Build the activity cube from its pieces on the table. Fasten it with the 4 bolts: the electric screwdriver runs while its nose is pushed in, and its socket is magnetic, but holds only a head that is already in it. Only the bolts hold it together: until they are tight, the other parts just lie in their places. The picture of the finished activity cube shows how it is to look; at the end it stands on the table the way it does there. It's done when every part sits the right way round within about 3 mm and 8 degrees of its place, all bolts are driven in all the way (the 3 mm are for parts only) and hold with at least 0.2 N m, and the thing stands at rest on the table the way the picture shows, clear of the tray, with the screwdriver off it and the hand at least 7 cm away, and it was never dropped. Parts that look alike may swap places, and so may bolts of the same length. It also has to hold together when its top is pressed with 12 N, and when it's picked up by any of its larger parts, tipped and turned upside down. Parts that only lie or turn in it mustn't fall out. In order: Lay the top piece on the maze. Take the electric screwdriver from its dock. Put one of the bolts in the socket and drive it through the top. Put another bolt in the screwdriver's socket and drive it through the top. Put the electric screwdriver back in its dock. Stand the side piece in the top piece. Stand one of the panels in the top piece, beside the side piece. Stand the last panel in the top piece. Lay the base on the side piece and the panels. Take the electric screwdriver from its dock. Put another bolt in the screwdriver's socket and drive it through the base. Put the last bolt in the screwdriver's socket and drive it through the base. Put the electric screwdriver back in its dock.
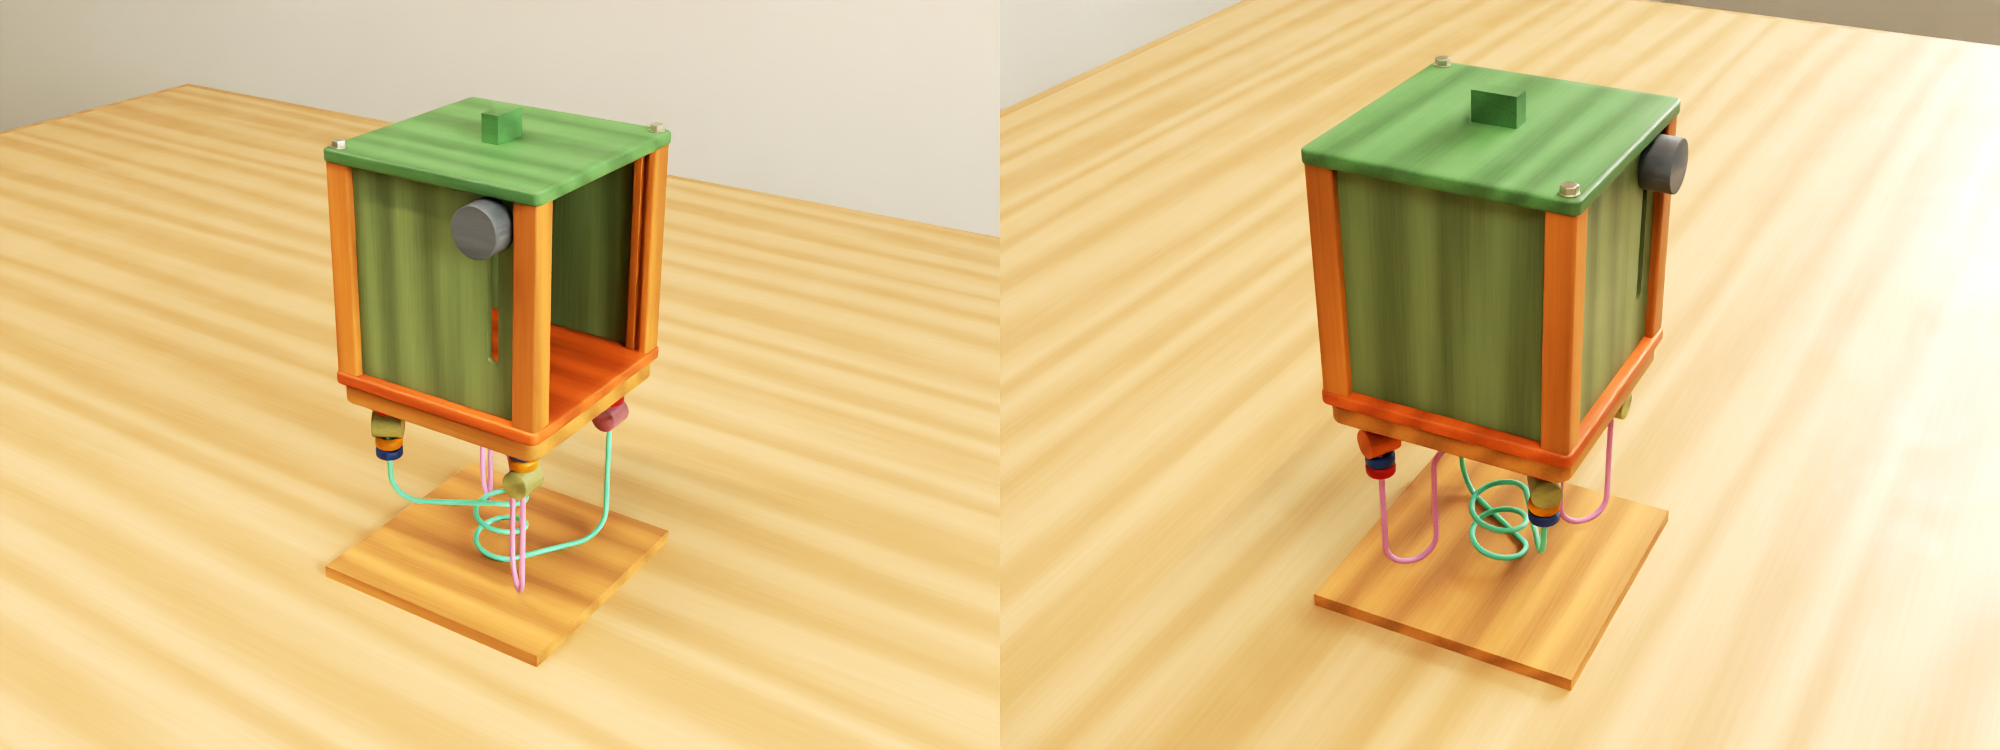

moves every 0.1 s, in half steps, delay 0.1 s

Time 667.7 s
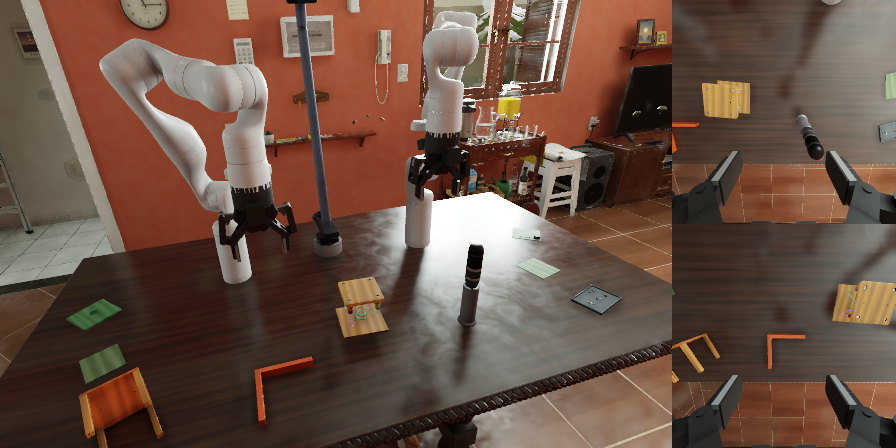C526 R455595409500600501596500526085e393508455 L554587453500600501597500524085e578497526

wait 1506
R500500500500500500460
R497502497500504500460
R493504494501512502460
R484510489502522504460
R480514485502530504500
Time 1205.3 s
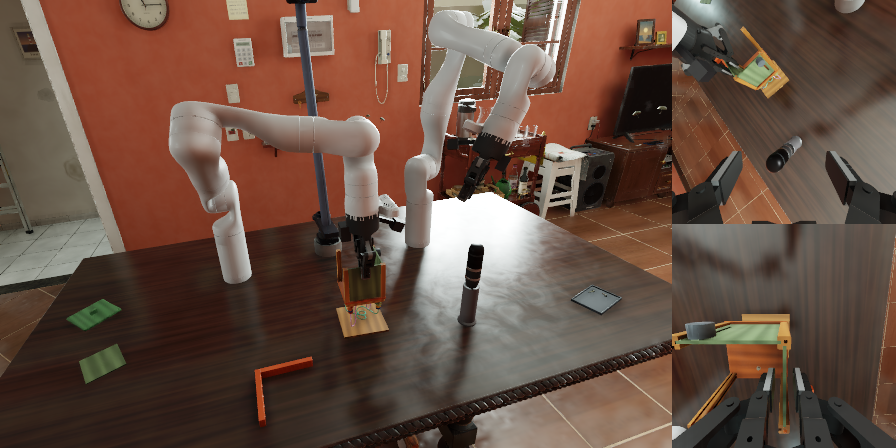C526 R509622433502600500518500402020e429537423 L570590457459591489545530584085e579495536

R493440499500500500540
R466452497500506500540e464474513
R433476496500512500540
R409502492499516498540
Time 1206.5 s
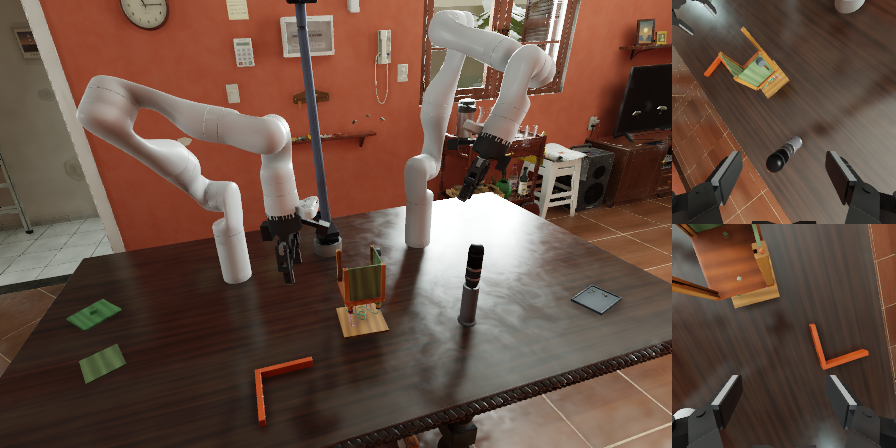C526 R465620428505600495491496401085e384524435 L570590457459590489545531584085e579495536

R400532485498520496500
R402532486498520496500e409514542
R404530485498518496500
R405528487498518496500
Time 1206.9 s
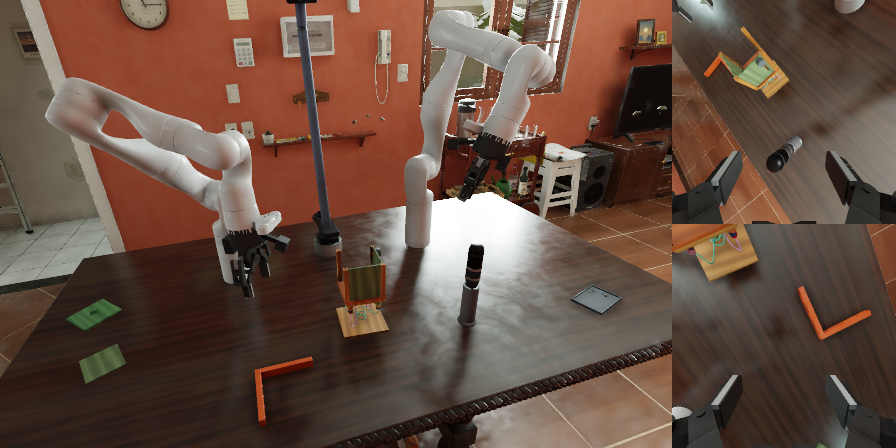C526 R444626425508599493477495403085e363526444 L570590457459590489545531584085e579495536

R403528488498518496500
R399528489498518496500e414526559
R398528490498518496500
R399528494498518496500
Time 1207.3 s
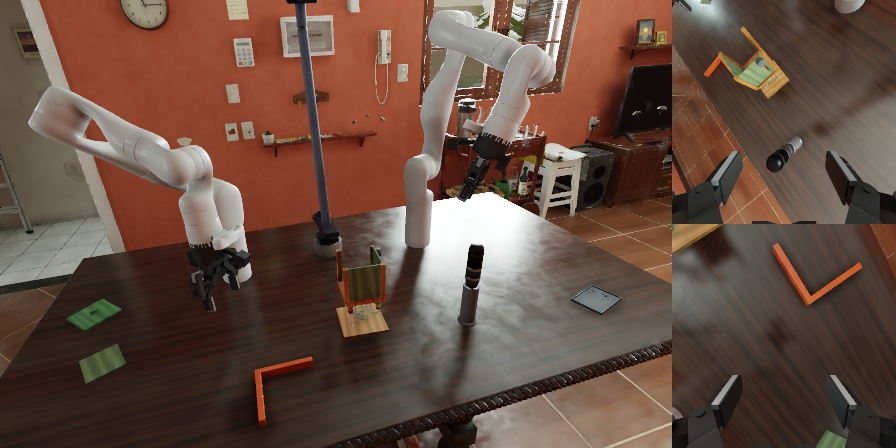C526 R424632422510599490464494407085e345530455 L570590457459590489545531584085e579495536

R401528493498518496500e426536570
R399528494498518496500
R399530494498518496500
R399528494498518496500e442542573
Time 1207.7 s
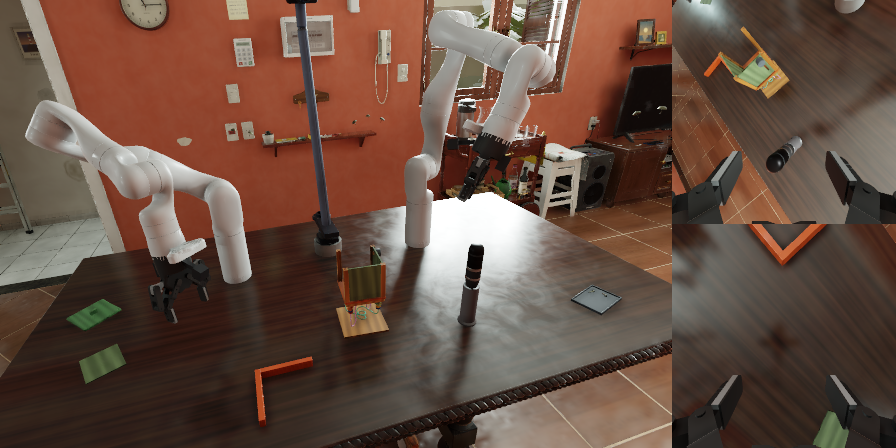C526 R403638421512599488452495412085e329538470 L570590457459590489545531584085e579495536

R399528494498518496500
R398528492498518496500
R402526490498518496500e459546566
R403526492500518496500
